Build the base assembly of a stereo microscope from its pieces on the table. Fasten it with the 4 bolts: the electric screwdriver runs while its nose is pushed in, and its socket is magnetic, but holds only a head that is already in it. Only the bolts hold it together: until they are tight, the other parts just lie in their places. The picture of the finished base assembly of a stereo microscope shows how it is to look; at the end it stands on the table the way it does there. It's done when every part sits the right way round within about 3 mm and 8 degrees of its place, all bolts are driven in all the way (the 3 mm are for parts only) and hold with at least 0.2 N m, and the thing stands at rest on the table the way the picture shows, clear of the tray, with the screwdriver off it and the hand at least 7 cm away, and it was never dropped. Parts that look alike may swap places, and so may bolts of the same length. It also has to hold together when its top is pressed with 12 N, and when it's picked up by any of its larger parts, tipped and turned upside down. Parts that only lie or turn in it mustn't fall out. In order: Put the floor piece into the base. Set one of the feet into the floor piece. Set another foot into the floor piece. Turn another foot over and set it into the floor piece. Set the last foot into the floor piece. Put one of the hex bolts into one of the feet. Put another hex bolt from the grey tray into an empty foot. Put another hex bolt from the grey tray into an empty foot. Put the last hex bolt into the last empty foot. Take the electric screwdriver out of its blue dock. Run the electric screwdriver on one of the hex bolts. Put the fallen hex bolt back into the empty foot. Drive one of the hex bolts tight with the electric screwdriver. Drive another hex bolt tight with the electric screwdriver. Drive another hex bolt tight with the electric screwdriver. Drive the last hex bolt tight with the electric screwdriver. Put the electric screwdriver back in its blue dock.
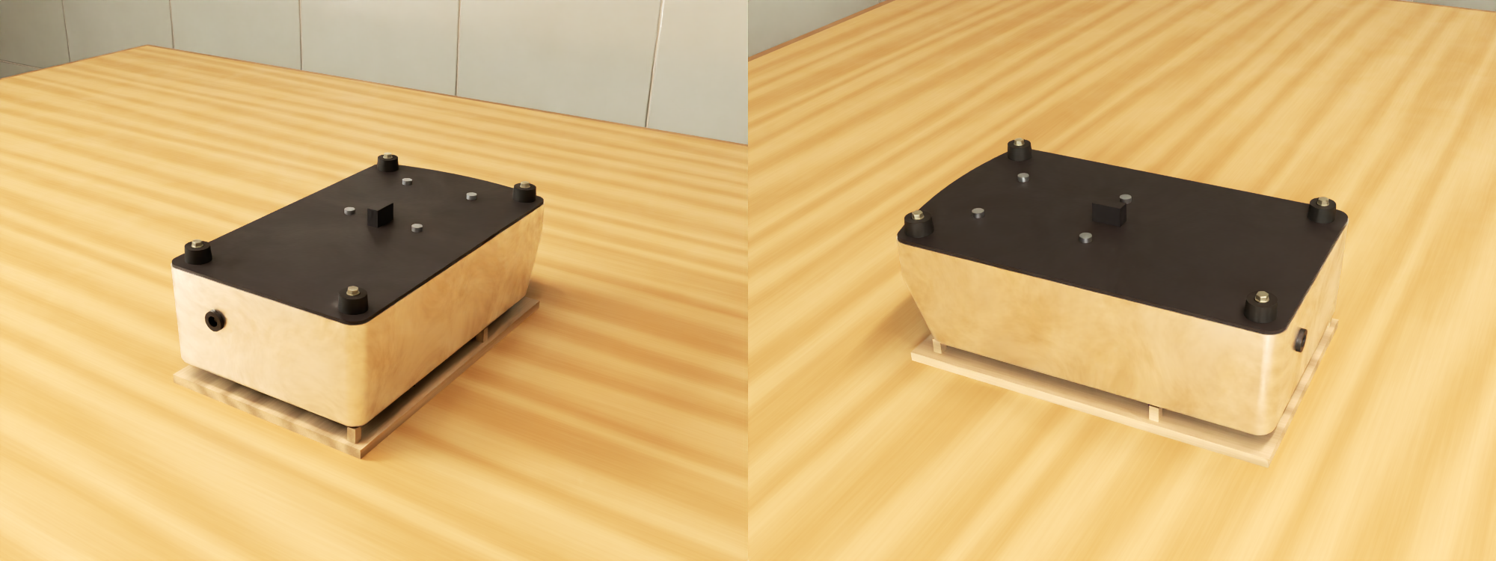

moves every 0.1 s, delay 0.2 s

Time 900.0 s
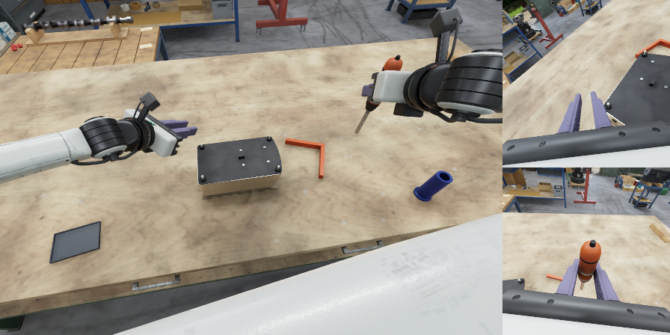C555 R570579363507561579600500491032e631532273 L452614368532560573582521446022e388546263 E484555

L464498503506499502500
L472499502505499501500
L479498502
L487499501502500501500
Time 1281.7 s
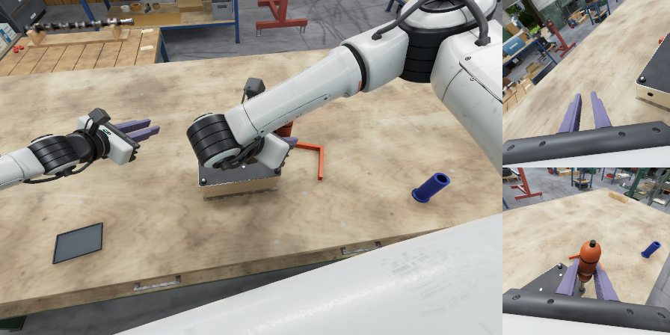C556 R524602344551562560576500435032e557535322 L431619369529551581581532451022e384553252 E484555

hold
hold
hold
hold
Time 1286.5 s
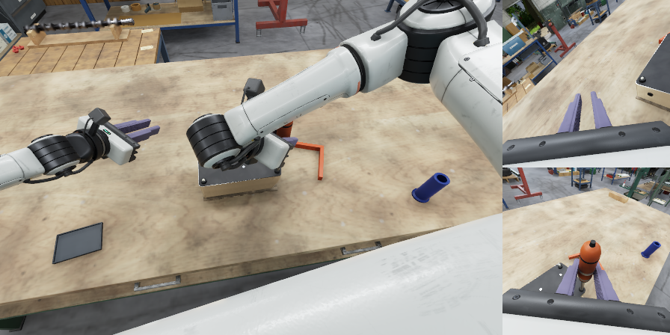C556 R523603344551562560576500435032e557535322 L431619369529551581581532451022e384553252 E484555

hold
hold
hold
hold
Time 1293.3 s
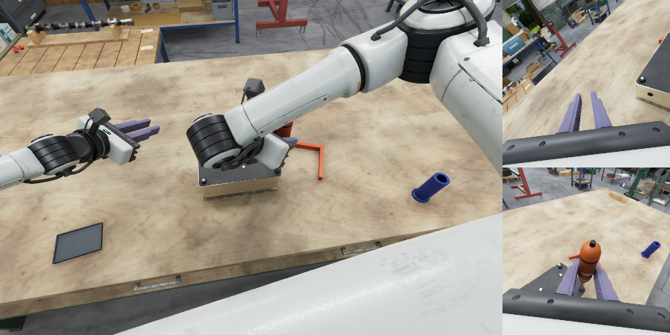C556 R523603344551562560576500435032e557535322 L431619369529551581581532451022e384553252 E484555

hold
hold
hold
hold
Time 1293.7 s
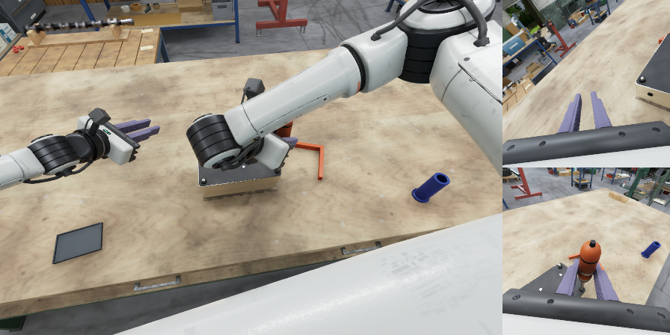C556 R523603344551562560576500435032e557535322 L431619369529551581581532451022e384553252 E484555

hold
hold
hold
hold
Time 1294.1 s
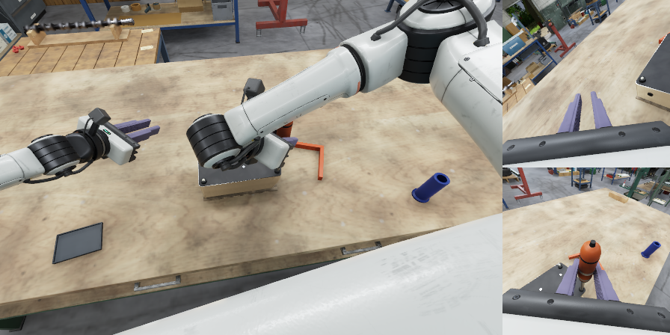C556 R523603344551562560576500435032e557535322 L431619369529551581581532451022e384553252 E484555

hold
hold
hold
hold
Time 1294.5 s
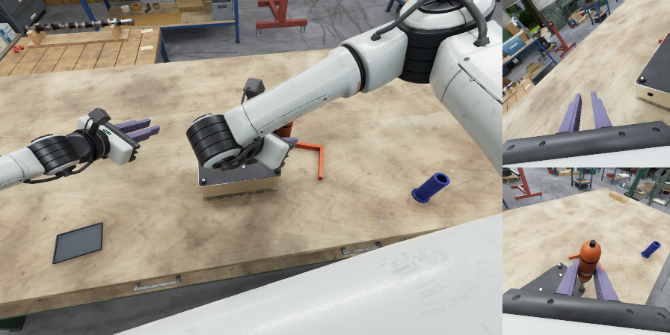C556 R523603344551562560576500435032e557535322 L431619369529551581581532451022e384553252 E484555

hold
hold
hold
hold
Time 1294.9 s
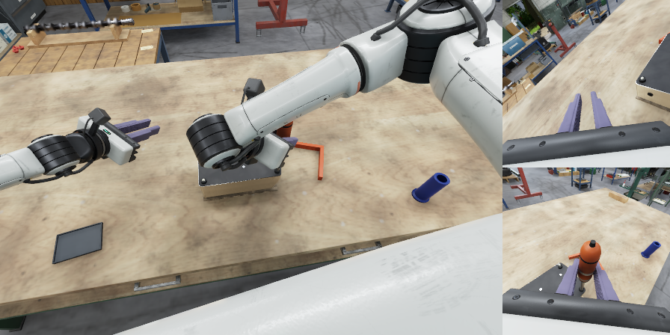C556 R523603344551562560576500435032e557535322 L431619369529551581581532451022e384553252 E484555

hold
hold
hold
hold
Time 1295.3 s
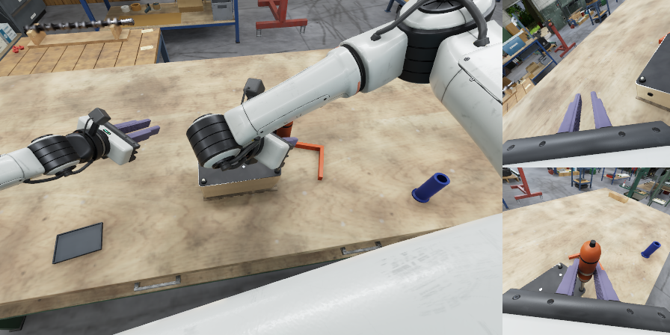C556 R523603344551562560576500435032e557535322 L431619369529551581581532451022e384553252 E484555

hold
hold
hold
hold
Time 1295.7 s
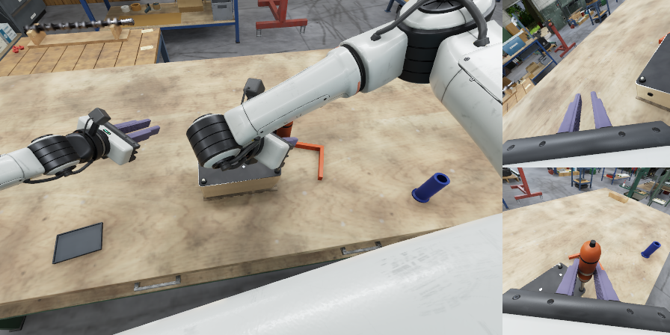C556 R523603344551562560576500435032e557535322 L431619369529551581581532451022e384553252 E484555

hold
hold
hold
hold
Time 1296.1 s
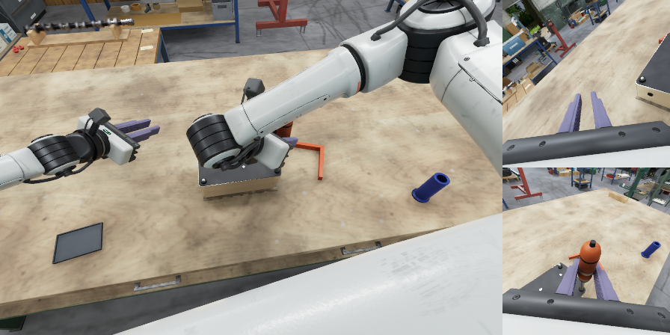C556 R523603344551562560576500435032e557535322 L431619369529551581581532451022e384553252 E484555

hold
hold
hold
hold
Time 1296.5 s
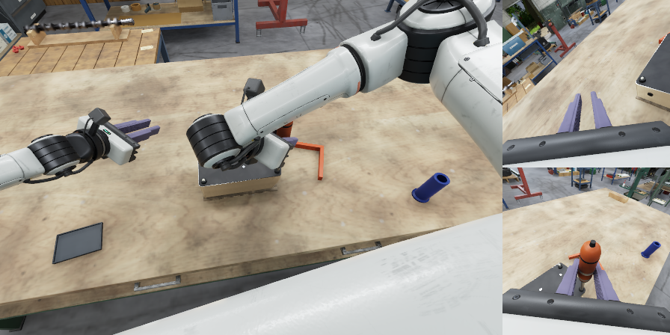C556 R523603344551562560576500435032e557535322 L431619369529551581581532451022e384553252 E484555

hold
hold
hold
hold
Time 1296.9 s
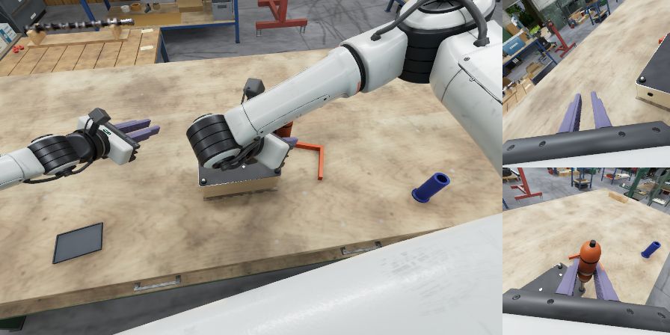C556 R523603344551562560576500435032e557535322 L431619369529551581581532451022e384553252 E484555

hold
hold
hold
hold
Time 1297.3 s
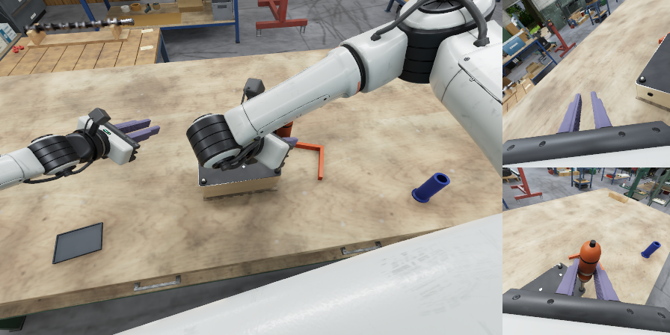C556 R523603344551562560576500435032e557535322 L431619369529551581581532451022e384553252 E484555

hold
hold
hold
hold
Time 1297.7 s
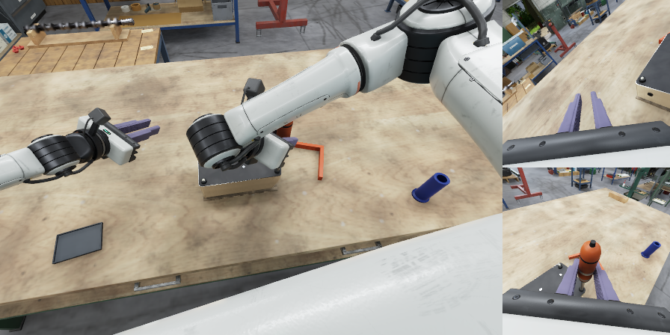C556 R523603344551562560576500435032e557535322 L431619369529551581581532451022e384553252 E484555

hold
hold
hold
hold
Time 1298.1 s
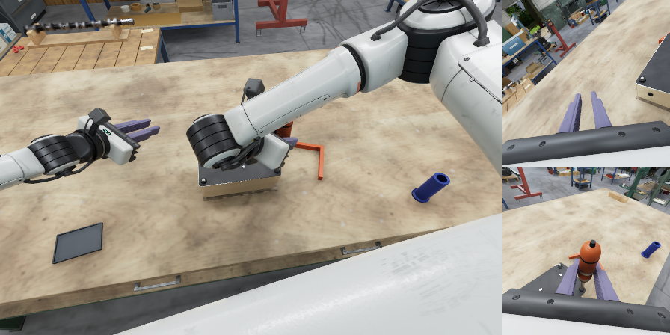C556 R523603344551562560576500435032e557535322 L431619369529551581581532451022e384553252 E484555

hold
R501503501
R501500501
R501495500
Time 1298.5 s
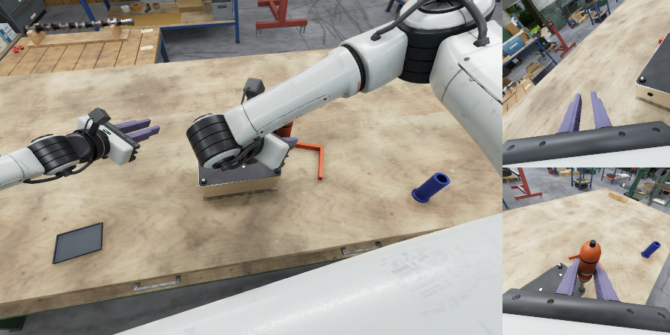C556 R523603344551562560576500435032e557535322 L431619369529551581581532451022e384553252 E484555

R501490500e499487499
R501485500e497478499
R500480500e496473498
R498483501499498501500e498471497
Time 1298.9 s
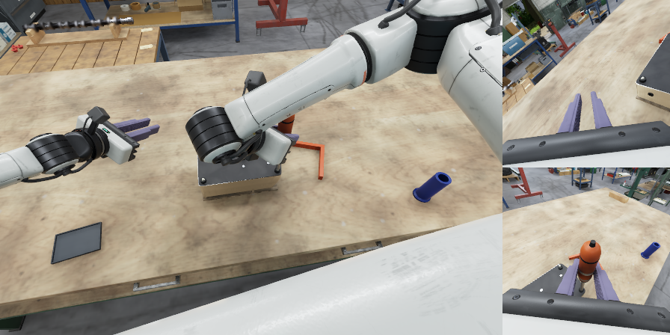C555 R521595344551562560576500435032e555527321 L428614370529552581581532450022e380548252 E484555

R496488507496491502500e507469495
R494492512494485502500
R492497515493480503500e528484496
R491501516494477504500
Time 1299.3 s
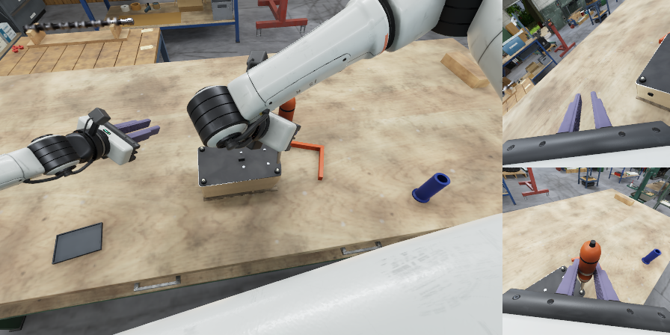C556 R523593346544565562582498443032e558520320 L431619369529551581581532451022e384553252 E484555

R490502517495476503500
R490501517497476502500e537503495
R490501517499476502500
R490501516501476503500
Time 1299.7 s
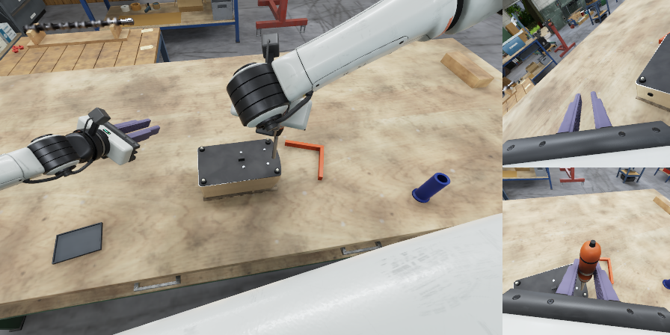C556 R518594353519572567597498474032e572515318 L431618369529551581581532451022e383553252 E484555

R490501516503476503500
R490501516504476502500e531504490
R490502516506476501500
R490503516507478502500
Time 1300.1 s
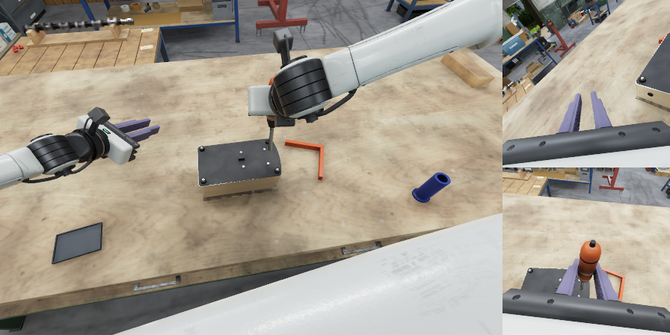C556 R514594360491571570599502511032e588517315 L431618369529551581581532451022e383553252 E484555

R492507513508481502500
R494509510507485501500e518522494
R497509505504492500500
R499507502e505514499
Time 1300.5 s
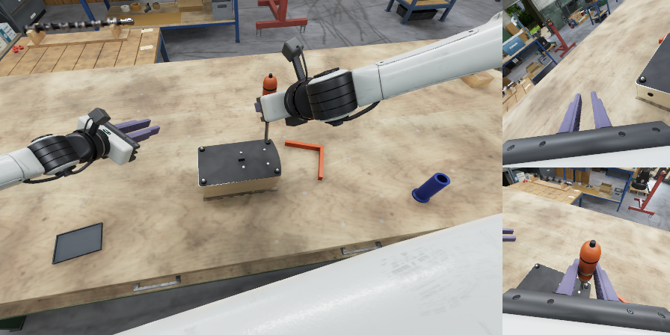C556 R510597366467563571591500542032e599522311 L431619369529551581581532451022e383553252 E484555

R500504500
hold
Re502505499 L500499500
hold
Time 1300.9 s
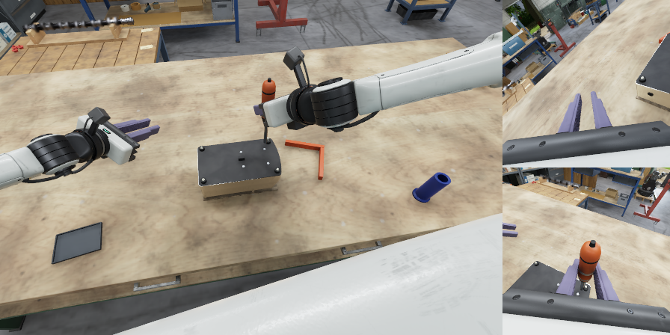C555 R507595368465561571589499545032e599524310 L428614370529551581581532450022e380548253 E484555

hold
R499499500
hold
hold
hold
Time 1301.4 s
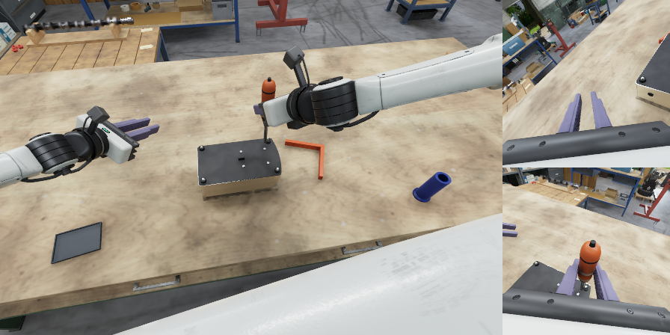C555 R507595368465561571589500545032e600525310 L428613370529551581581532451022e380548253 E484555

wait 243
R501500500
R502501500
R503502500
R503503500
R502504500
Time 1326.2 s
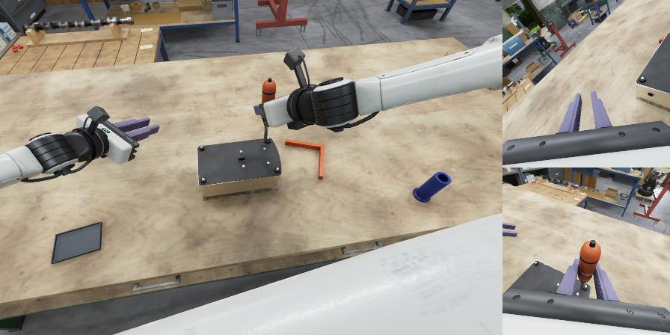C555 R507595368465561571589500545032e600525310 L428613370529551581581532450022e380548253 E484555

R501504500
R501502500
R501500501
hold
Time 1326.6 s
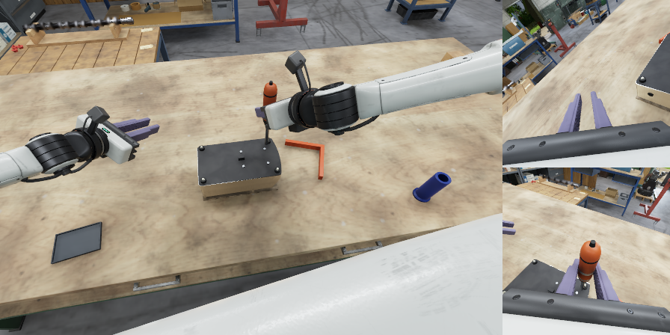C555 R508597368465561571589499545032e600526310 L428613370529551581581532450022e380548253 E484555

R501499502
hold
R501499501
R500499501
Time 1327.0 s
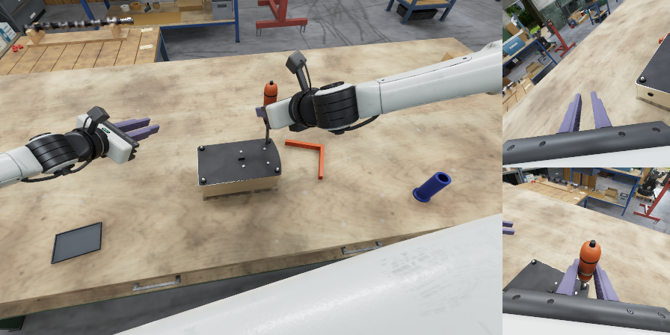C555 R508597369465561571589500545032e600527310 L428613370529551581581532450022e380548253 E484555

R500499501
R500500501
hold
R501499500
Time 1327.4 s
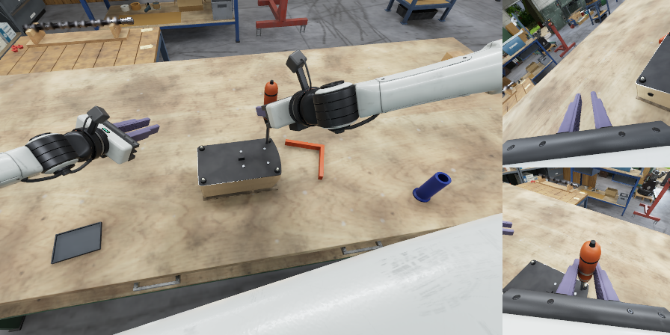C555 R508597369465561571589500545032e600526310 L428613370529551581581532450022e380548253 E484555

hold
hold
hold
hold
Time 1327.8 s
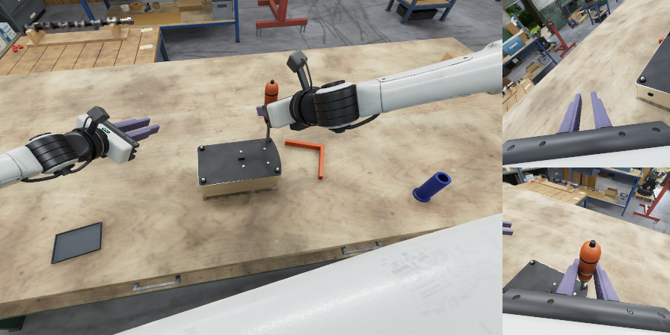C555 R509597369465561571589500545032e601527310 L428613370529551581581532450022e380548253 E484555

hold
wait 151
R500498499
R499494498
R499488498e501492499
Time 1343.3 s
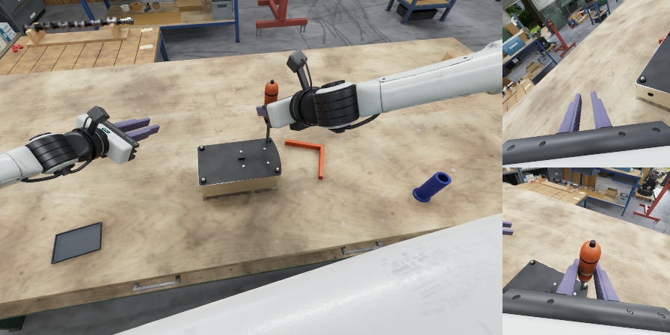C555 R509597369465561571589500545032e601527310 L428613370529551581581532450022e380548253 E484555

R499483499
R501482500
R503485504
R504489508500500501500
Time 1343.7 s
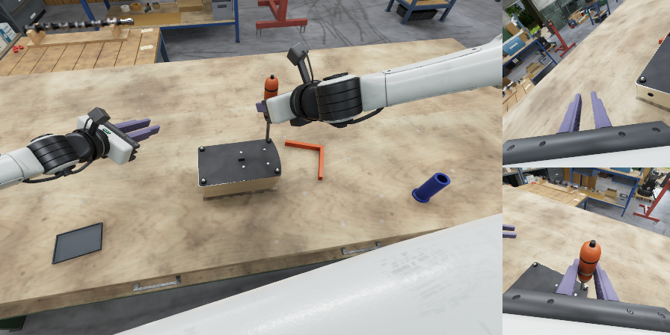C556 R511597368464561570589500545032e604529309 L431618369529551581581532451022e383553252 E484555

R503494508
R502497506
R502498504
R501498502
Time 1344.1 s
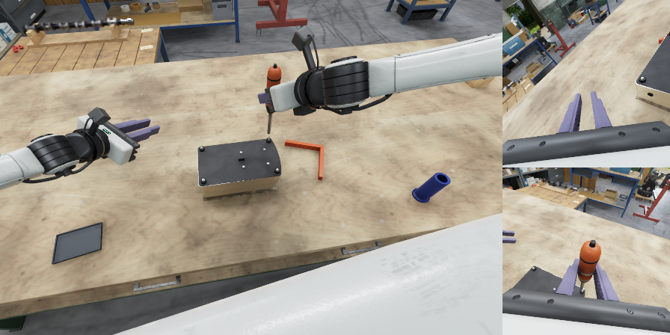C556 R512593371464561570589500545032e606527308 L431618369529551581581532451022e383553252 E484555

Re499496500
hold
hold
hold
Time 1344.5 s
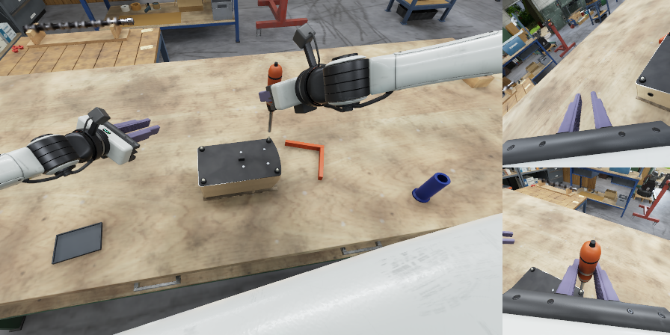C556 R513593372464561570589500545032e606526307 L431618369529551581581532451022e383553252 E484555

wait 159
R501499500
hold
hold
hold
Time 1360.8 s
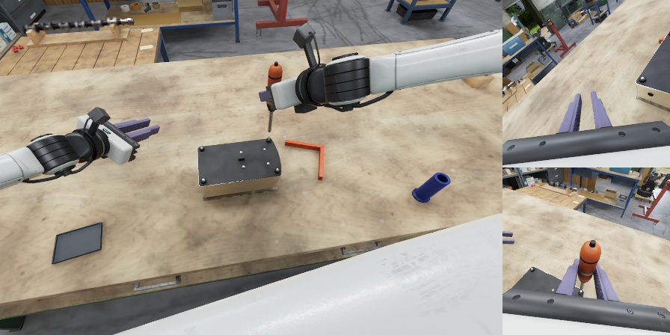C556 R513593372464561570589500545032e606526307 L431618369529551581581532451022e383553252 E484555

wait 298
R500501500
R501502500
R500503500
R500504500
R500504499
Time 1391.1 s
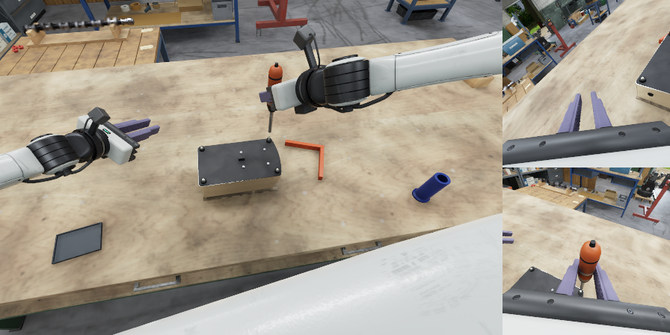C556 R513594372464561570589500545032e606526307 L431618369529551581581532451022e383553252 E484555

R500504499
R500504500
R500504500
R500504500
